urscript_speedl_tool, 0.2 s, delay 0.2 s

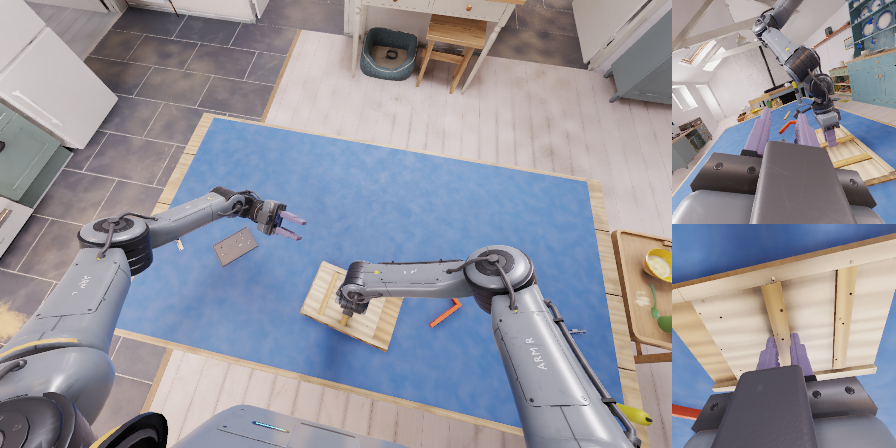R 51 891 62, 1 100 1, -92 1 39, 20. L -107 678 246, 87 -18 -46, -33 50 -80, 36. Base. Camera 933, 0 93 36, 100 0 0

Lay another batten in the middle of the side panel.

speedl(in_tool([0.000, 0.000, 0.000, 0.00, 0.00, 0.00]), a=5) # right
rq_move(254) # right
speedl(in_tool([0.000, 0.000, 0.000, 0.00, 0.00, 0.00]), a=5) # left
rq_move(157) # left
set_base([0.000, 0.000, 0.00])
